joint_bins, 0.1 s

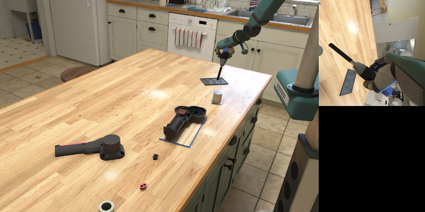R joints -37 34 115 -19 -50, 542 347 221, 57 -15 -81, 26 97 1, 23, tips 16 27 124, 24 65 125, 6 65 125. Torso joints 698. Base. Camera -872 516 653, 88 10 -47, 13 -99 4

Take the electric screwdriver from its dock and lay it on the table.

127 128 127 128 127 21 128 128 128 128 128 128 128 128 128 128 126 128 117
